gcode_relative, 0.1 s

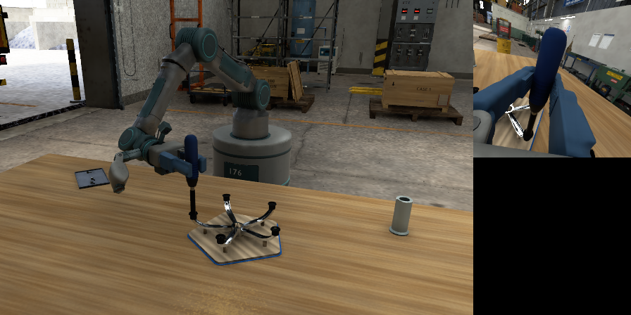R 769 60 949, 50 87 0, 87 -50 0, 28. Base. Camera 1503 407 1265, -90 -28 -34, -31 95 1

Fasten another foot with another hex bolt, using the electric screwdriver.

G91 G1 X0.7 Y-0.6 Z3.8 A0.0 B0.0 C0.0 S0.0
